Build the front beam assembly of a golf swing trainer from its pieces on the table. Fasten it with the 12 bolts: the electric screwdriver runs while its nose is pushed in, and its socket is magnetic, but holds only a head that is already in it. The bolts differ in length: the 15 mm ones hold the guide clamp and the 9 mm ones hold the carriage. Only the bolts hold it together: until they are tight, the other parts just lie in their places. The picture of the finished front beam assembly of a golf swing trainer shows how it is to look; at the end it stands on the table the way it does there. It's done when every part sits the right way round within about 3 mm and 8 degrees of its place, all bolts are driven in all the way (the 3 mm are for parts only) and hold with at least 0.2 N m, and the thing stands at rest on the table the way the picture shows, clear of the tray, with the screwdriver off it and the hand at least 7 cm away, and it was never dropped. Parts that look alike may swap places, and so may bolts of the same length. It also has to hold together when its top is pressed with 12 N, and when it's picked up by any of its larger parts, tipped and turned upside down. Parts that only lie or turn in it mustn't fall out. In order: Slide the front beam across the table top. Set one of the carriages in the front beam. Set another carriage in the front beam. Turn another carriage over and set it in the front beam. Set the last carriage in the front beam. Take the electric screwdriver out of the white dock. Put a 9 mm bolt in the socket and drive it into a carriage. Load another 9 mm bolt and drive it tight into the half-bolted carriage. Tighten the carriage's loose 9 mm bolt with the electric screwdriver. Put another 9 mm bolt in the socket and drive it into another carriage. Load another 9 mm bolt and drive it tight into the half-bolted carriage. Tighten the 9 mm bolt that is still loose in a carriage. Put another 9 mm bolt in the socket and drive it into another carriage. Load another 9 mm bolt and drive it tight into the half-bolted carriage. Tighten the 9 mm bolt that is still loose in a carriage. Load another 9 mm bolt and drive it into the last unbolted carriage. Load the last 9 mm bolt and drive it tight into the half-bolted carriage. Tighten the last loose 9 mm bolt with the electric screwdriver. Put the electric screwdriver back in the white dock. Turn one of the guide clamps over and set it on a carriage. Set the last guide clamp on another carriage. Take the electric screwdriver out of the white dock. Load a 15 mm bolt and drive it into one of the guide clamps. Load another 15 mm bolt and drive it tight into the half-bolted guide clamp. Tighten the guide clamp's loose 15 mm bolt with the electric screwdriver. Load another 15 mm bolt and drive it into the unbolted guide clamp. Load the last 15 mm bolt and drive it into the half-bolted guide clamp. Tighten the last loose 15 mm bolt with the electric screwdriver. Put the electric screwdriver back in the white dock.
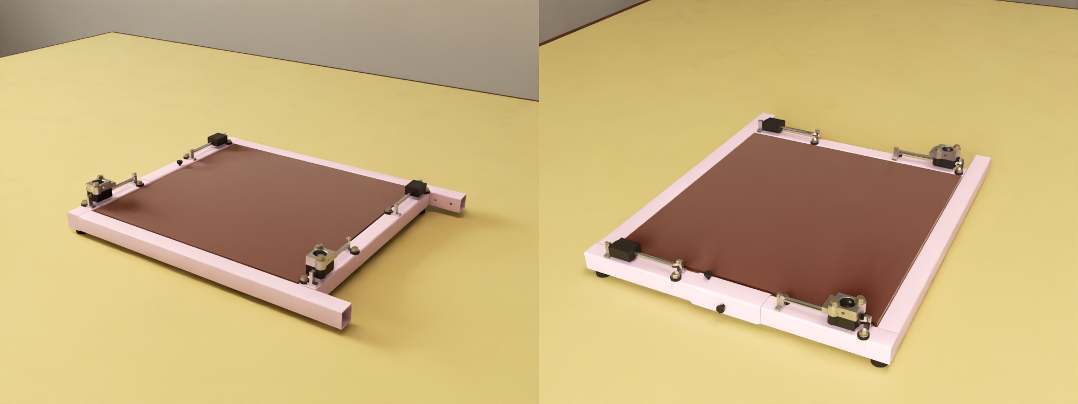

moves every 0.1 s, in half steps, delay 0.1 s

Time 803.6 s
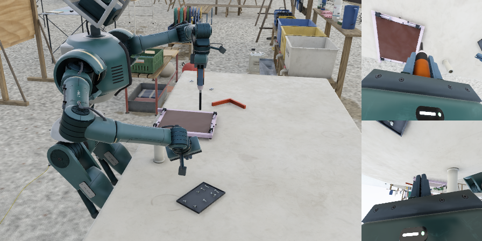C523 R507659544519562576404528501002e431601477 L520617612500600501485501401030e506577683

R474490598557522522500 L461496408497502501500
R477492588552518521500 L461496408
R480492575546514520500 L464498410
R484496555534510516500 L464498410500502500500
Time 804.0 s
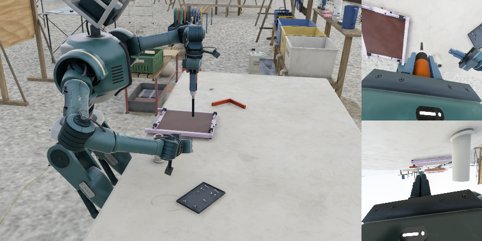C523 R503657563523533592403507522002e430609478 L512617592499600500485500401030e508575666

R489498537522506510500 L462498411
R495500518512502504500 L459498416
L460498422
L469504440
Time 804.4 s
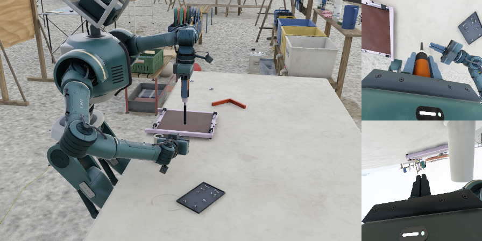C523 R501657568524524594403500525002e430613479 L503617574499600500484500401030e506573648

L479512459498502499500
L489518478
L498520492
L501514498
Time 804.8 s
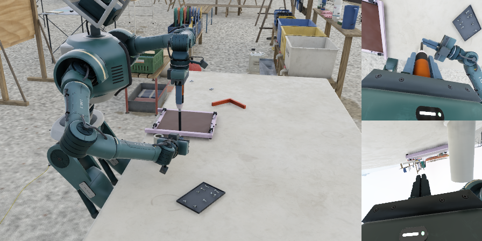C523 R501657568524524594403500525002e431613479 L501620568500600500483500401030e505575642

L502508501
L502504501
hold
hold
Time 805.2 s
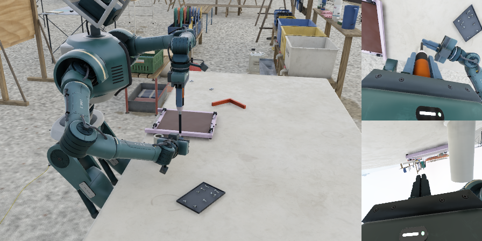C523 R501657568524524594403500525002e430613479 L501622568500600500483500401030e505576642

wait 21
L500500500
L501508498
L503514499
L503506499
L502496501500502500500
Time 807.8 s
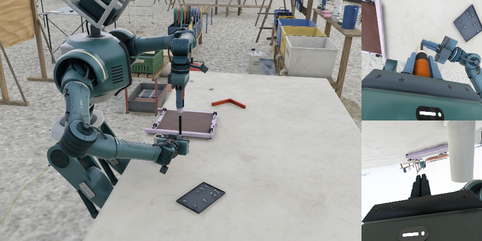C523 R501657568524524594403500525002e430613479 L501624568500600500483500401030e505577642

L500494500500514500500
L502500501500528500500
L501502503500534500500
L499500502500534500500
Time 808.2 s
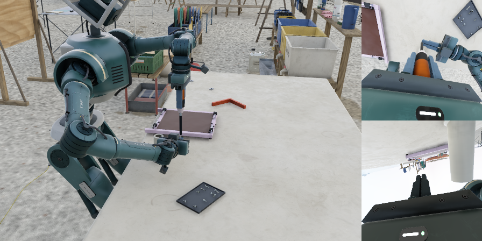C523 R501657568524524594403500525002e430613479 L502623568499600500469500405030e505577642

L497498501500534500500
L497500501500534500500
L498502499500534500500
L498500499500534500500
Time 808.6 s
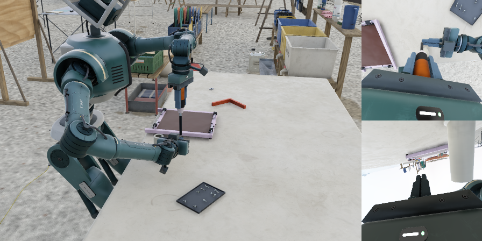C523 R501657568524524594403500525002e430613479 L501624568500600500446500416030e505578642

L501498498500534500500
L503500499500534500500
L504502500500534500500
L504500502500534500500
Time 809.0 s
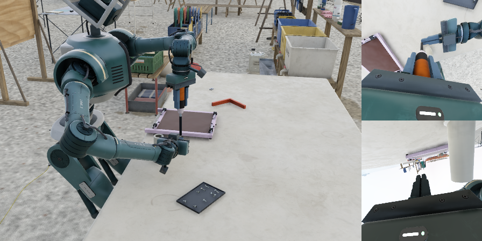C523 R501657568524524594403500525002e430613479 L502624568499600500427500432030e505579642

L503498504500534500500
L500500504500534500500
L498502504500534500500
L496500503500534500500
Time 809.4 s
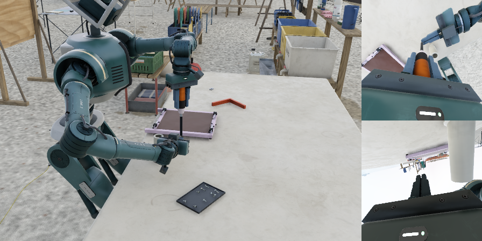C523 R501657568524524594403500525002e430613479 L502624568500600500412500453030e506579643

L496498500500534500500
L496500498500530500500
L499502497500518500500
L503502499500500500500
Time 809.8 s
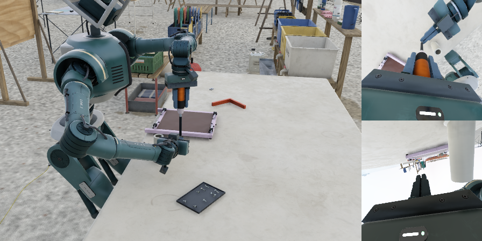C523 R501657568524524594403500525002e430613479 L501625568500600501403500475030e506580642

R500498500 L503502499500470500500
L500502500500446500500
L498500499500436500500
L498502499501434498500
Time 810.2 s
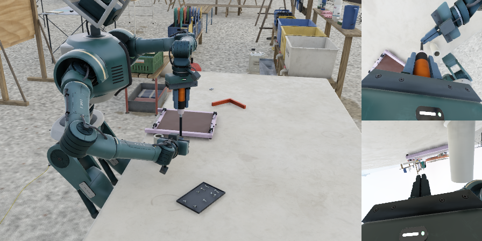C523 R501657568524525594403500525002e431613479 L502625568499600500413500451030e505579642

L501502498501434498500
L501500498500434500500
L500500500498434499500
L498500499500434500500
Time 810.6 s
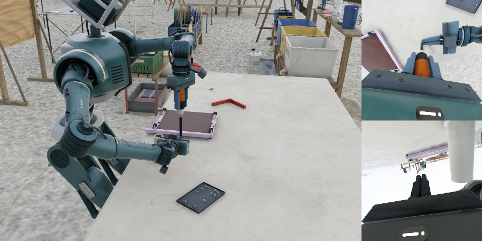C523 R501657568524524594403500525002e431613479 L501625568499600500446500416030e505578642

L499502497500434500500
L499502497500442500500
L500500500500474500500
L502500501500502500500
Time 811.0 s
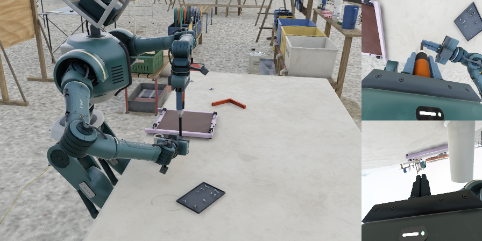C523 R501657568524524594403500525002e431613479 L501625568499600500487500401030e505577642

L500500500500508500500
L500500500
hold
hold
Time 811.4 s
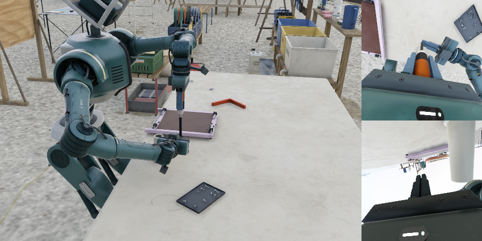C523 R501657568524524594403500525002e431613479 L501625568499600500483500401030e505577642

hold
hold
Le496482503
hold
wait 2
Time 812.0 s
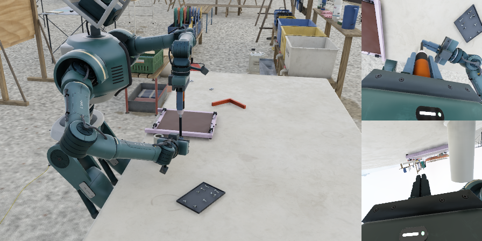C523 R501657568524524594403500525002e430613479 L501625568499600500483500401030e505575643

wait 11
L501500503501502498500
L501502503501514498500
L501500503500526500500
R498498499 L499500502502532501500
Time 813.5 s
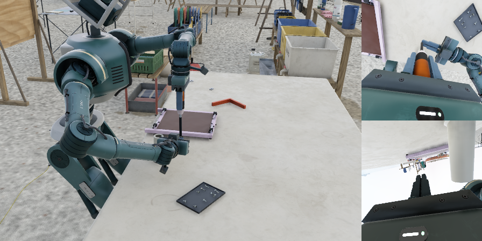C523 R501657568524524594403500525002e431613479 L501625568500600499476499403030e505575643

L499500502503534499500
L500502500501534498500
L500502500501534498500
L502502501501534498500
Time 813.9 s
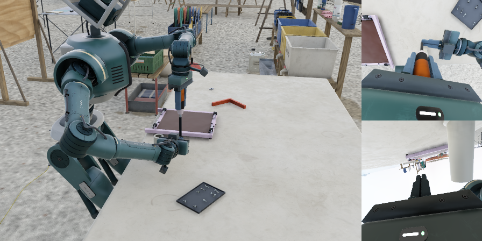C523 R501657568524524594403500525002e430613479 L501625568499600500453499412030e505576643

L504500502501534498500
L505500503500534500500
L504500505501534498500
L500500504502534496500
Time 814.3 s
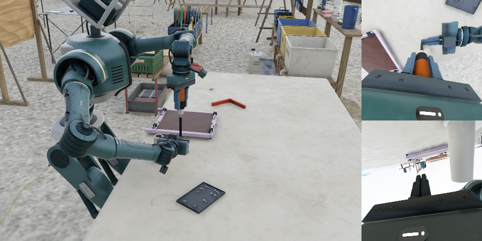C523 R501657568524524594403500525002e430613479 L502625568499600499432498427030e505577643

L498500504504534497500
L498500504503534499500
L499502502503534499500
L500502500503534499500
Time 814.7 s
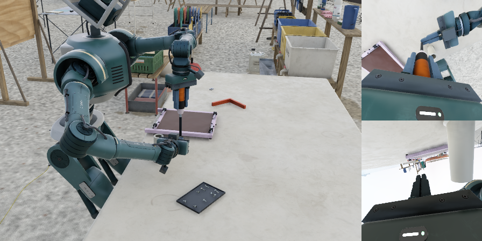C523 R501657568524524594403500525002e430613479 L501625568499600499416499446030e505577643

L501500498503534499500
L503500499503534499500
L503500499501532498500
L504500502501520498500
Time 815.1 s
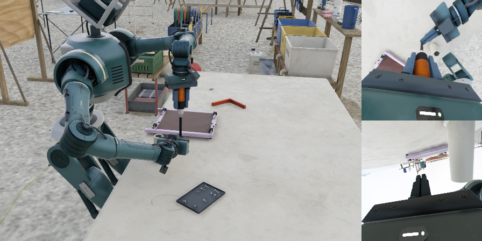C523 R501657568524524594403500525002e430613479 L502625568499600500405499469030e505578642

L503500504501506498500
L500502504501476498500
L499500502503448499500
L499500502503436499500
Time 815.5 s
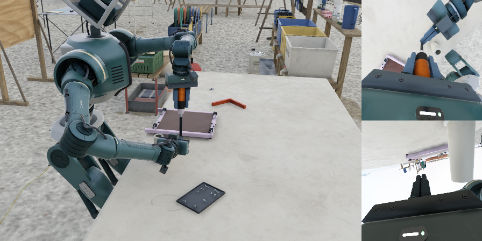C523 R501657568524525594403500525002e430613479 L502625568499600499407499464030e505578643

L500500500503434499500
L500500500503434499500
L500500500503434499500
L500500500501434498500
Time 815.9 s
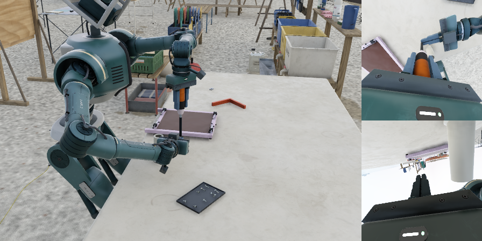C523 R501657568524524594403500525001e430613479 L501625568499600500435499424030e505576643

L500500500501434498500
L500500500503434499500
L500500500503438499500
L500500500
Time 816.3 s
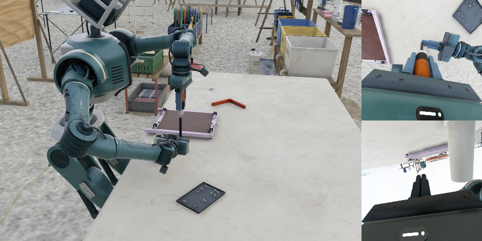C523 R501657568524524594403500525001e430613479 L501625568499600500478499402030e505575643

L500500500501498498500
L500500500501508498500
hold
hold
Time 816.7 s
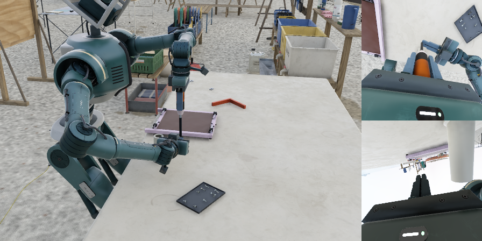C523 R501657568524524594403500525002e430613479 L501625568499600500484500401030e505575643

hold
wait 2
Le497492501
Re503496499
hold
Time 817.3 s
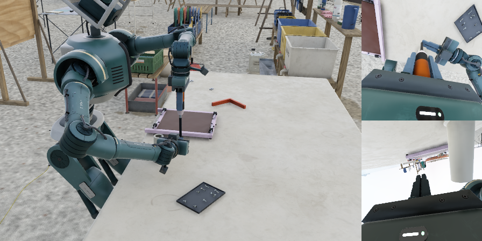C523 R501657568524524594403500525002e431613479 L501625568499600500483500401030e504574643

hold
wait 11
L502498501
R500500500500500500514 L502496501
R500500500500500500505
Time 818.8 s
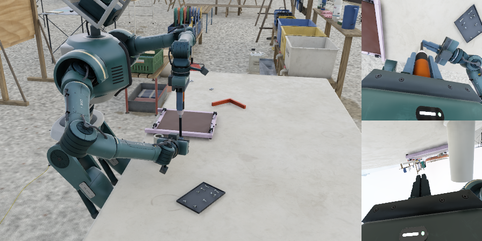C523 R501657568524524594403500525005e431612479 L501625568499600500483500401030e504574643

hold
L498494499
L500486500
L498478499
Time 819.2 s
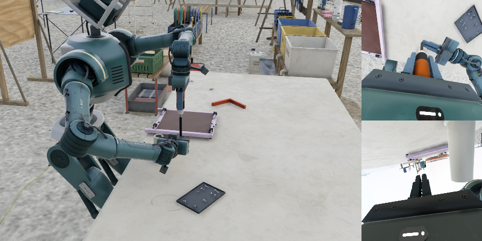C523 R501657568524524594403500525004e431612479 L501624568500600500483500401030e504573643

L498476499
L498480499
L500484500
hold
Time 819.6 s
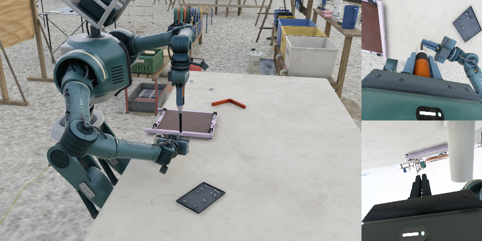C523 R501657568524524594403500525003e431612479 L501620568500600500483500401030e504571642

hold
hold
hold
hold
hold
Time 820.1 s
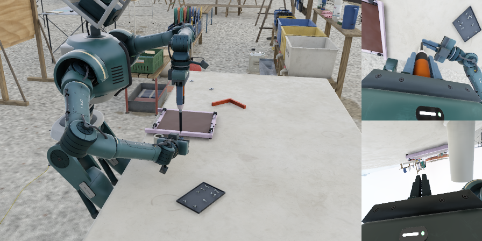C523 R501657568524524594403500525003e431612479 L501620568500600500483500401030e504571642

hold
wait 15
R497498496 L500496500
R496498491 L500492500
R494496481 L500490500
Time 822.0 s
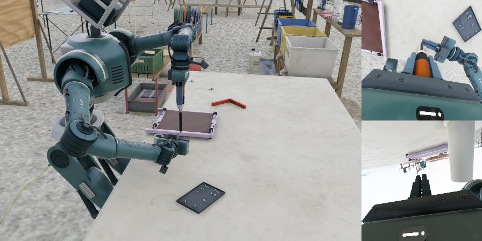C523 R501657567524524594403500525003e430612479 L501619568500600500483500401030e504571642

R493492476 L501490498
R494492474 L501490498
R494494478 L500492500
R495496484
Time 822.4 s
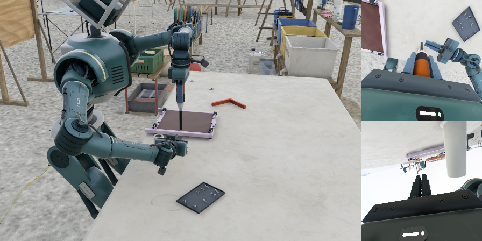C523 R500656562524524594403500525003e427610477 L501617568500600500483500401030e503570642

R499498490
R500498496
R499500497
hold
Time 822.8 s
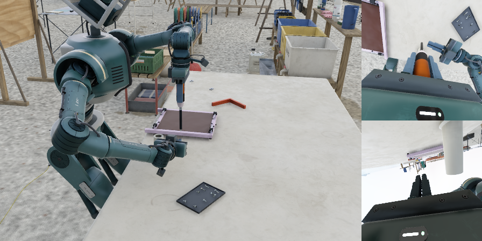C523 R499655560524524594403500525003e426609477 L501617568500600500483500401030e503570642

hold
hold
hold
B500498500
B500494500
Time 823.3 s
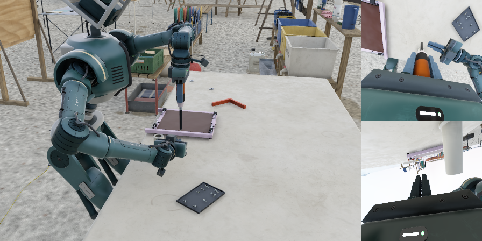C523 R499655560524524594403500525003e426609477 L501617568500600500483500401030e503570642

B500487500
B500480500
B500474500
B501470500
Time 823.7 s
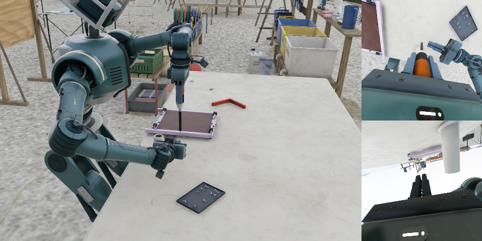C523 R498655554524524594403500525003e425609469 L500617562500600500483500401030e502570635

B501468500
B500466499
B500466499
B500466500
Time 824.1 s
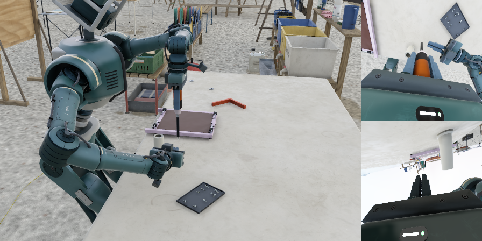C523 R496655540524524594403500525003e422609455 L498617547500600500483500401030e500570620

B501468500
B501472500
B500476500
B500482500
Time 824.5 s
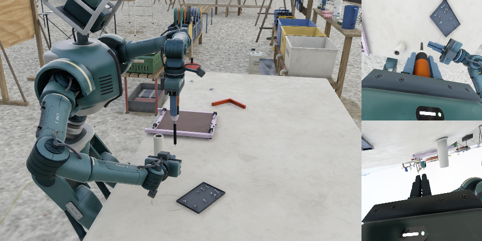C523 R494655526524524594403500525003e420609443 L496617534500600500483500401030e498570608

B500488500
B500494500
hold
hold
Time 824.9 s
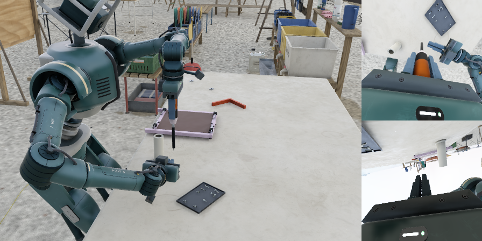C523 R493655522524524594403500525003e420609439 L495617530500600500483500401030e497570604

hold
hold
L500498500
hold
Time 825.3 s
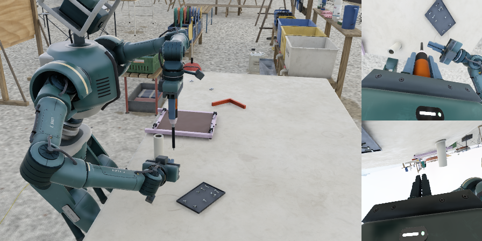C523 R493655522524524594403500525003e420609440 L495617530500600500483500401030e497570605

hold
hold
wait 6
R503500499498500499500 L501500503
R506502497493498496500 L505500512
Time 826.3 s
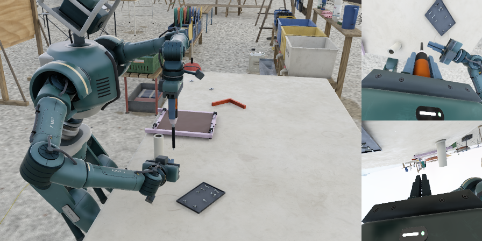C523 R493655522524524594403500525003e420609440 L496617530500600500483500401030e498570605

R514504491483496493506 L512504525
R524506486468492487500 L521508545
R535508478457486483500 L532512563
R543512471448482479500 L536514576
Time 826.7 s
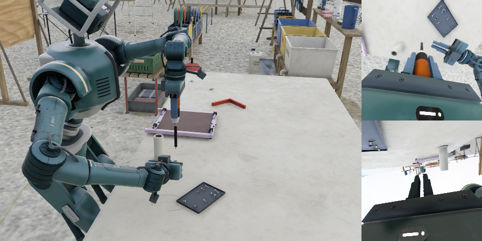C523 R497656520522538590403511519009e424606440 L499619537500600500483500401030e500571614

R548514467442478478500 L538516582
R549512465441476479500 L538514584
R552514462440472481500 L539514587
R552518462440468486500e571470525 L541516588
